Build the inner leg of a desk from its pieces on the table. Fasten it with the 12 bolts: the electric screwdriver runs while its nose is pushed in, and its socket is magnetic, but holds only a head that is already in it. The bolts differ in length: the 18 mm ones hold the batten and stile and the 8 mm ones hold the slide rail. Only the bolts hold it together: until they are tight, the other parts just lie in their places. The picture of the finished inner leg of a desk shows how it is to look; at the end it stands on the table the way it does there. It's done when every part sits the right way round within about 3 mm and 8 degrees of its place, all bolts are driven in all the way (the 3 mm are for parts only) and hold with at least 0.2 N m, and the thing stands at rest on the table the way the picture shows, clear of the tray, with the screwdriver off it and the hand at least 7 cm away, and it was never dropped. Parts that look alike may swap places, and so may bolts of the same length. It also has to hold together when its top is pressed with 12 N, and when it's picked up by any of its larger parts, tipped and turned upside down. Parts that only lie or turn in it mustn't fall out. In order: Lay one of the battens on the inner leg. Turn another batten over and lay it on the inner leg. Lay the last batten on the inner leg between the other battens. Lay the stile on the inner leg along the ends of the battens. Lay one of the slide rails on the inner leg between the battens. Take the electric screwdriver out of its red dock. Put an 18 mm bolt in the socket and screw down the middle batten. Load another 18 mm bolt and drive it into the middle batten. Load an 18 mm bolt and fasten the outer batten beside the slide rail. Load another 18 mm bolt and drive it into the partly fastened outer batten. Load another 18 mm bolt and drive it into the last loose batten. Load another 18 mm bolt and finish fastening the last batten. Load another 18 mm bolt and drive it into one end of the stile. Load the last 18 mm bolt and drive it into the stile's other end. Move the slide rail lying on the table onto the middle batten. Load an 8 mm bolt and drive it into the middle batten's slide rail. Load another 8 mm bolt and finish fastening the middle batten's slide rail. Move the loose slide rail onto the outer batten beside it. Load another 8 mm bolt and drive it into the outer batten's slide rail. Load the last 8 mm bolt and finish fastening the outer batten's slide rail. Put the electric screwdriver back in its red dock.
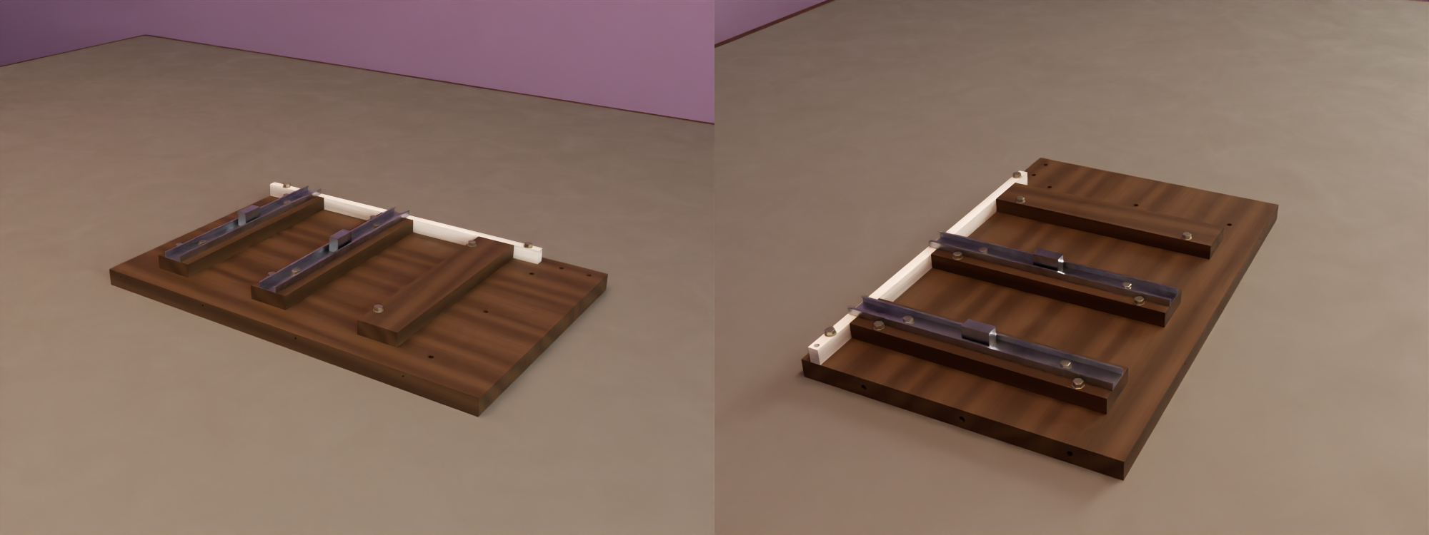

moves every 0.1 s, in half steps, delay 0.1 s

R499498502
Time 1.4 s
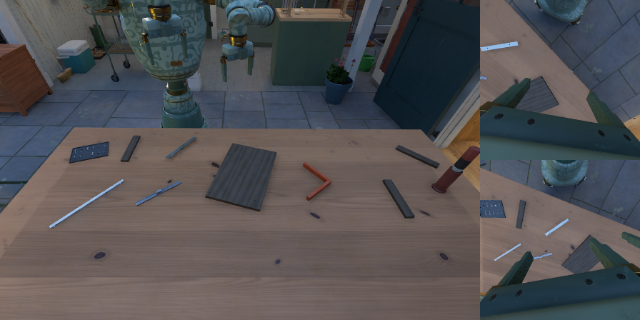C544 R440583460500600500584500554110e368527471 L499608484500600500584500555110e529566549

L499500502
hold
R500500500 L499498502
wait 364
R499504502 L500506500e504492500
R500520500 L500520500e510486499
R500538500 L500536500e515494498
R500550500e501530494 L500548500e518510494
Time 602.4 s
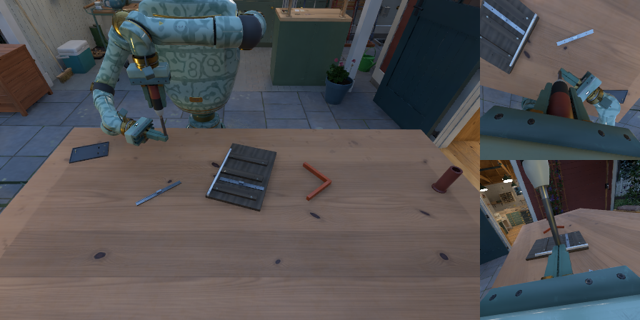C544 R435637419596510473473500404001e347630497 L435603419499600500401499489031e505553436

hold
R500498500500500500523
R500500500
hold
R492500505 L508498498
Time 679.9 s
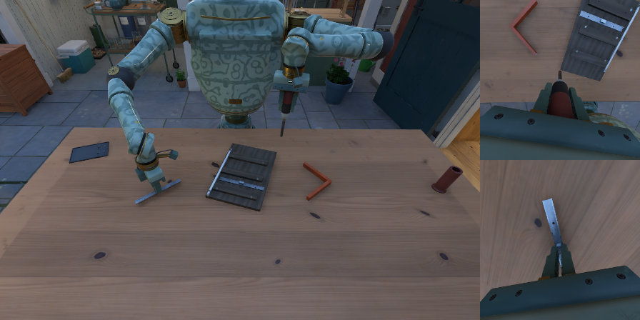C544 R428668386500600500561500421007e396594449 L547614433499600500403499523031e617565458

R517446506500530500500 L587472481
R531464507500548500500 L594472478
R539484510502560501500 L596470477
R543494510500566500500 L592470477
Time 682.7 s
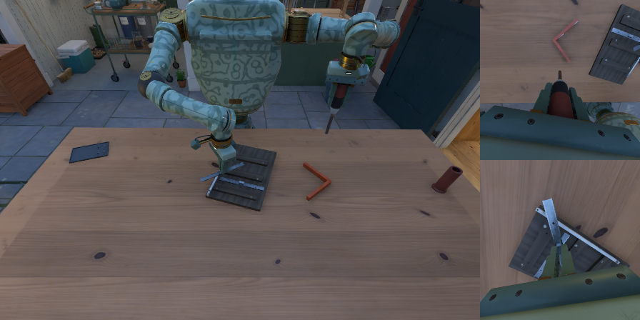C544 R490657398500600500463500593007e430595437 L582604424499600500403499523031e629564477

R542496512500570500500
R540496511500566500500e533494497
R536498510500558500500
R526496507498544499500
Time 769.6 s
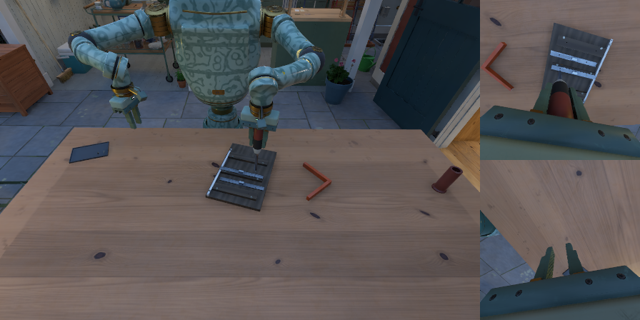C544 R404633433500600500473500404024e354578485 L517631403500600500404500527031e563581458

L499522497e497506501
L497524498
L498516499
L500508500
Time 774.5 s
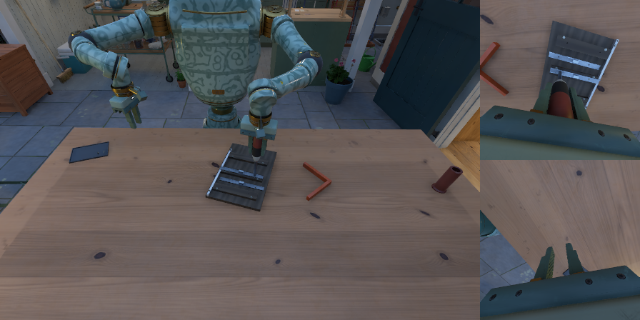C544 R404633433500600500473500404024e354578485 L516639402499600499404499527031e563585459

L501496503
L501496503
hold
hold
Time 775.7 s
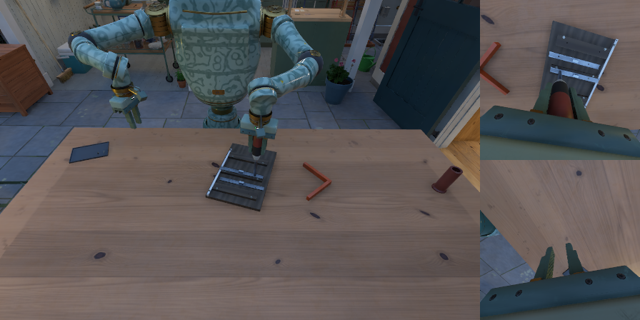C544 R404633433500600500473500404024e354578485 L516638402499600500404499527031e563584459

L501502503
hold
hold
L500502500
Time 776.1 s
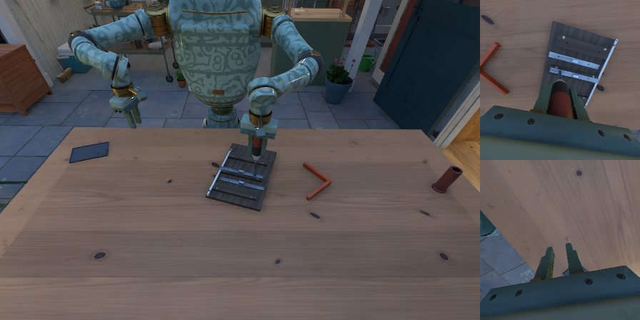C544 R404633433500600500473500404024e354578485 L516638402499600500404499527031e563584459

hold
hold
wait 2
L502498501
hold
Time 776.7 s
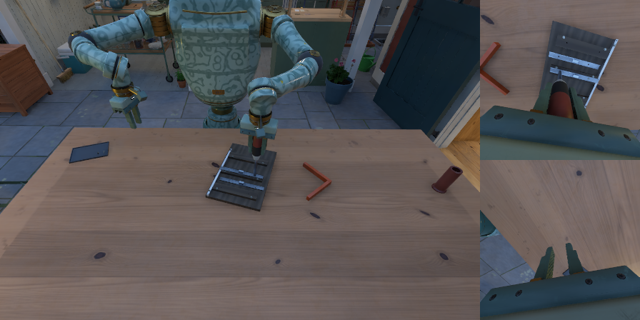C544 R404633433500600500473500404024e354578485 L516638402499600500404499527031e563584459

hold
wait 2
L502500501
hold
hold
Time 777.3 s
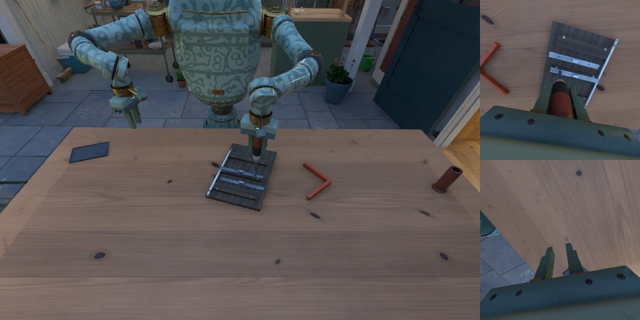C544 R404633433500600500473500404024e354578485 L517638402499600500404499527031e563584459

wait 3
L499500502
L499504502
L499508502
L499510502
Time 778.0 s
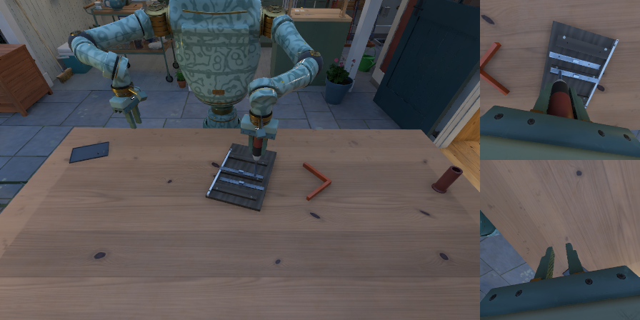C544 R404633433500600500473500404024e354578485 L517638402499600500404499527031e563585459

L499510502
hold
hold
hold
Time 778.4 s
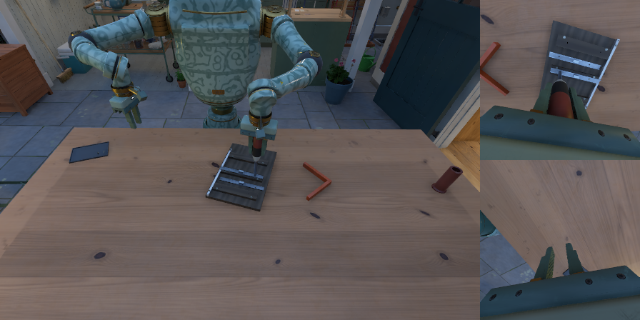C544 R404633433500600500473500404024e354578485 L516639402499600500404500527031e562585459

hold
Le498516503
L499508502
L499510502
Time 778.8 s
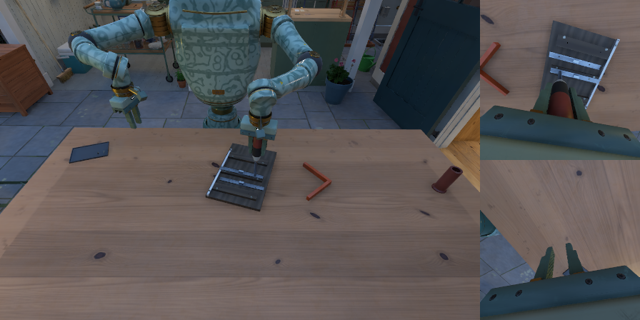C544 R404633433500600500473500404024e354578485 L516639402500600500404500527031e562586459

hold
L499510502
hold
hold
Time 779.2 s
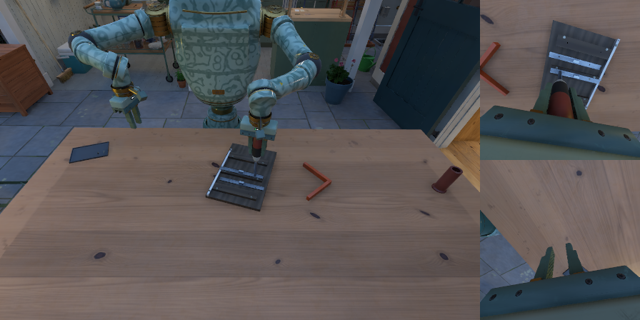C544 R404633433500600500473500404024e354578485 L516639402500600500404500527031e562587459

hold
L499510502
hold
hold
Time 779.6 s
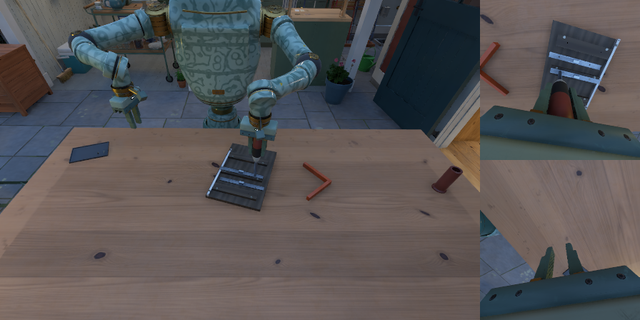C544 R404633433500600500473500404024e354578485 L516640402500600500404500527031e562587459

L499510502
hold
hold
hold
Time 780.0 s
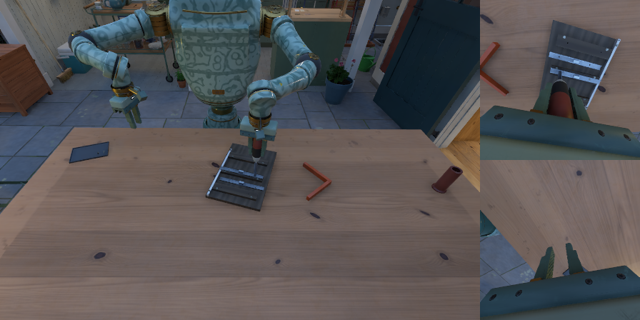C544 R404633433500600500473500404024e354578485 L516640402500600500404500527031e562587459

L499510502
hold
L499510502
hold
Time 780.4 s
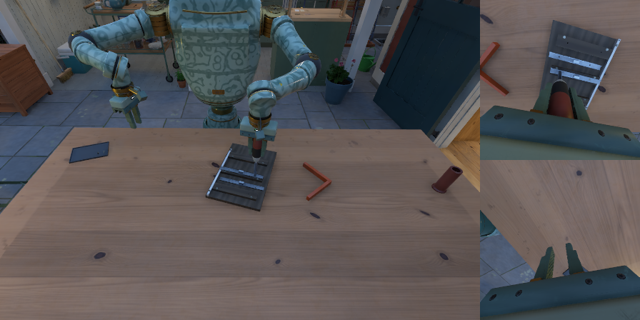C544 R404633433500600500473500404024e354578485 L516640402500600500404500527031e562587459

hold
hold
hold
hold
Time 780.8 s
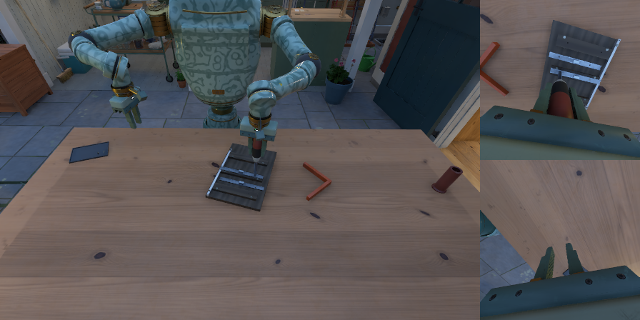C544 R404633433500600500473500404024e354578485 L516640402500600500404500527031e562587459

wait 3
L500504500
L500498500
L500498500499498502500
L499500502499494502500
L499498502499494502500
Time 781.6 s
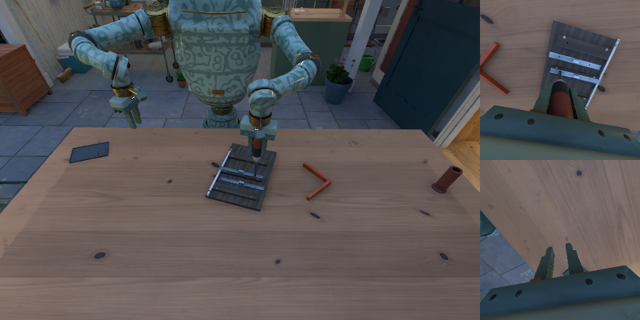C544 R404633433500600500473500404024e354578485 L516639402500600500403500526031e562586459

L500496500499496502500
L500494500
L501492503500498500500
hold
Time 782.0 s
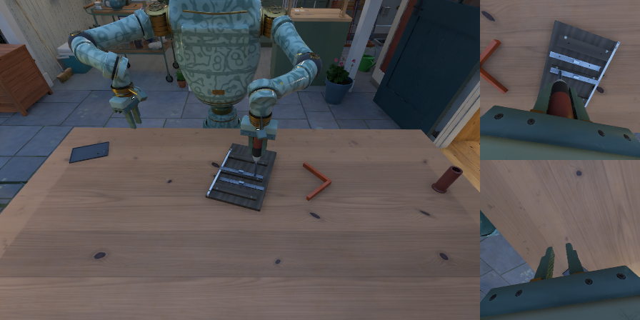C544 R404633433500600501473500404024e354578485 L516639402499600500403499523031e562586459

L499492502
hold
hold
hold
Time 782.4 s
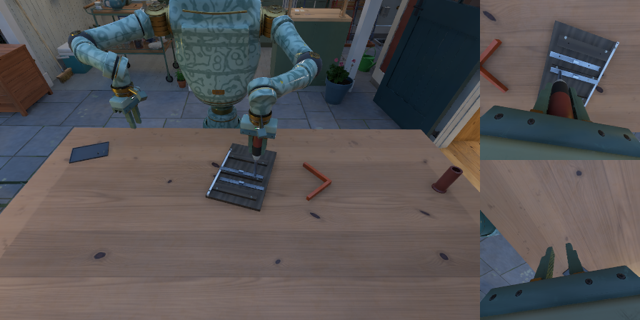C544 R404633433500600500473500404024e354578485 L516638402499600500403500523031e562586459

L501498503
hold
hold
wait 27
L500492500
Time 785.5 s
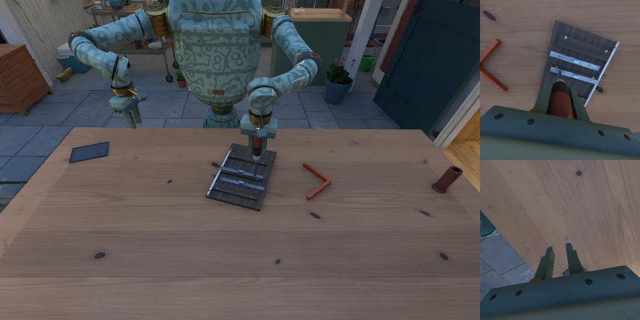C544 R404633433500600500473500404024e354578485 L516638402499600500403500523031e562586459

L500484500
L500466500
L502446501
L502432501
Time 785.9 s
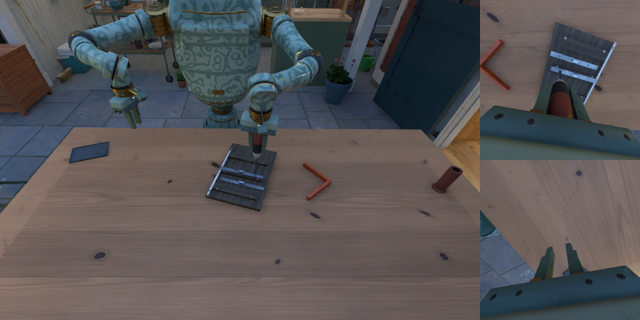C544 R404633433500600501473500404024e354578485 L517631402499600500403500523031e563582458

L502430501
L501438503
L501454503
L499472502
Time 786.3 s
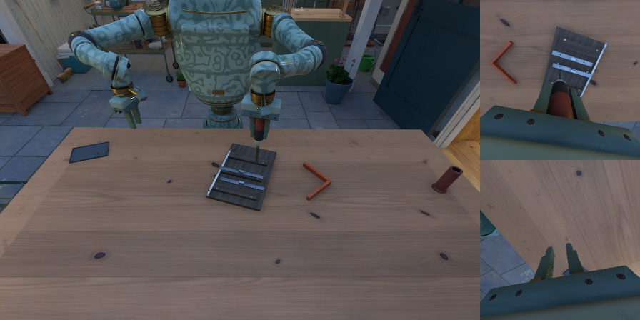C544 R404633433500600500473500404024e354578485 L517619402499600500403499523031e563575457

hold
hold
hold
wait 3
B503504500
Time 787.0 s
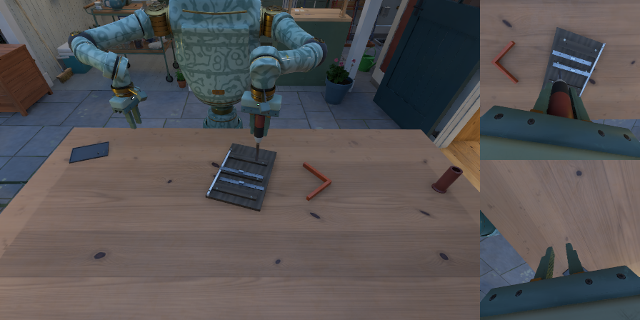C544 R404633433500600500473500404024e354578485 L517618402500600500403500523031e563574457

B507509500
B511514500
B515518501
B518522500
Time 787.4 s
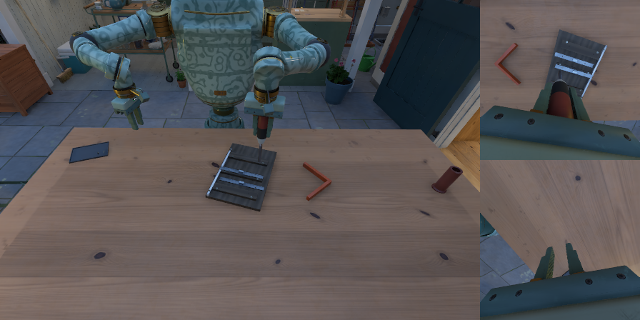C544 R408633430500600500473500404024e360578480 L521618399500600500403500523031e569574453

B520525500
B521527500
B521527501
B521526501
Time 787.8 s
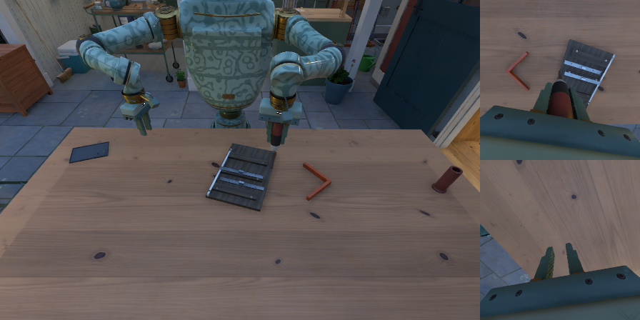C544 R420633421500600500473500404024e371578471 L532618390499600500403500523031e580574444

B519523500
L499496502 B516520500
B513516500
B508510500
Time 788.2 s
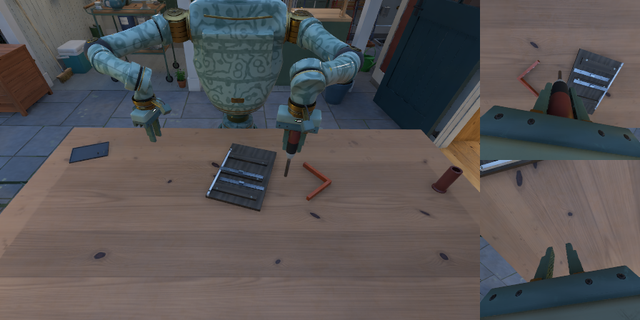C544 R429633413500600501473501404024e380578464 L542618382499600500403499523031e589574437

R499498502 B504505500
hold
hold
hold
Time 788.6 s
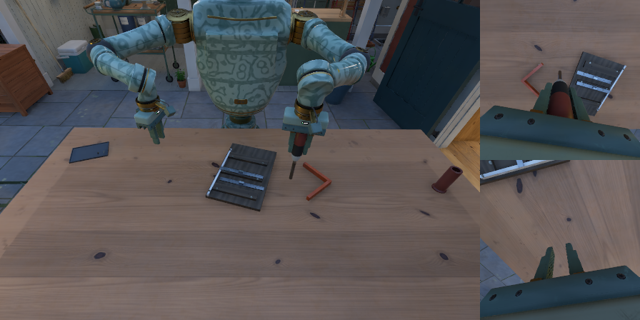C544 R431633411500600500473500404024e381578463 L544618381499600500403500523031e590574436

hold
hold
hold
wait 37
R499498502500500500504
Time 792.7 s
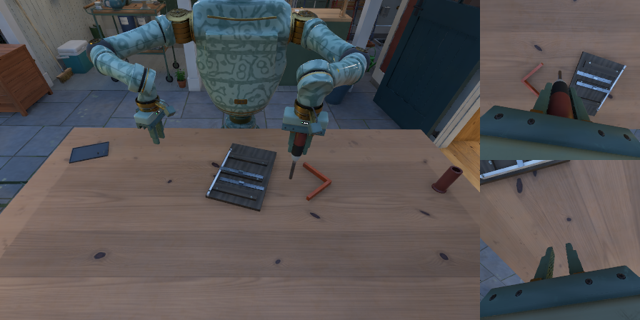C544 R431633411500600500473500404024e381578463 L544618381499600500403500523031e590574436

R507500500 L506496509
R521504496 L516492519
R543508491499500497500 L534488537
R565514486499500494507 L551482558
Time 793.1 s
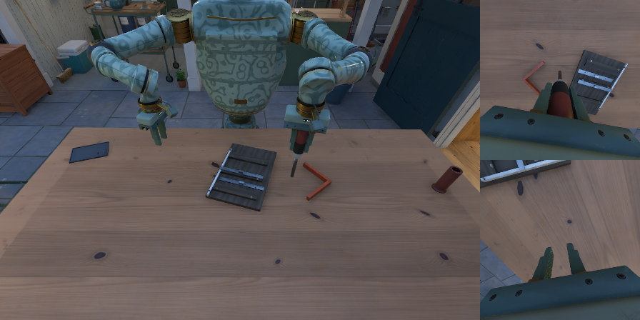C544 R436634410501600501473501404028e383579460 L547617385500600499403500523031e596573438

R581518482497502493500 L563478569
R593522479497502493505 L568474572
R594522478497500493500 L566474571
R590520480497500493505 L565474570
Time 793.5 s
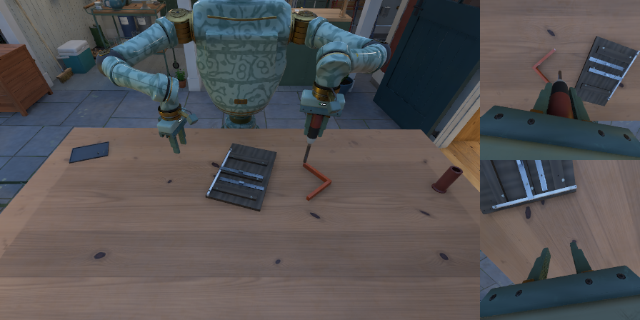C544 R455639405505600499472501404040e395585450 L561612399499600499403499523031e613571449

R586520482497500493500 L564474572
R585520484497502493504 L567472574
R585518484497502493500 L567472574
R588518483497500493506 L564472572
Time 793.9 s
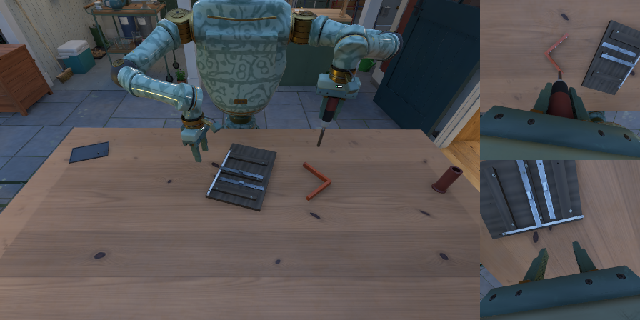C544 R473643401510600498471501404049e408589443 L575607415499600499403499523031e627567464

R590520483497500493500e572526479 L552476560
R593520482497500493504 L536482545
R591518481497502493500 L519490526
R584516481497502493500
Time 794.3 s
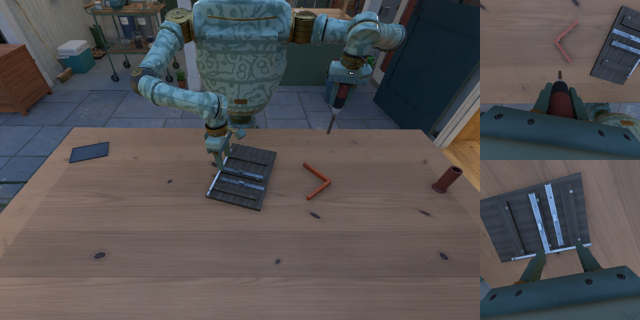C544 R493648397514599497471501404059e425594438 L584603425499600500403499523031e634566475

R566512484496500495500
R544508490
R524504496498500496500
R510502499499500497504
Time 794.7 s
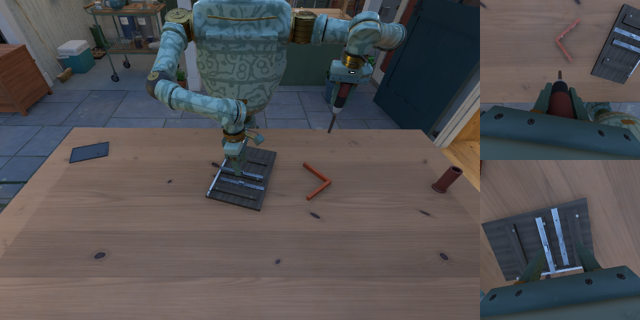C544 R504650395516599495471500404059e435595437 L584603425499600500403499523031e634566475

hold
R499498502500500500497
R497498501
hold
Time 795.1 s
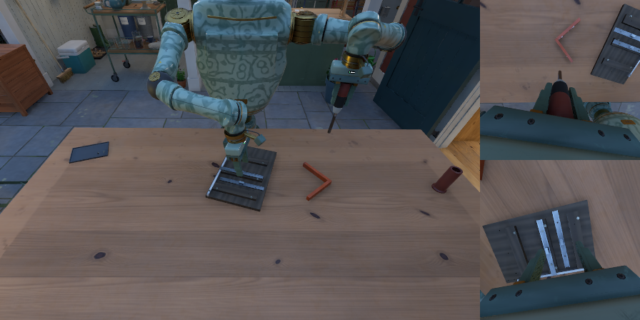C544 R504650395517599496471501404060e435595437 L584603425499600500403499523031e634566475

hold
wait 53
R500498500500500500495
R499506502501500503500
R499520502500500507472
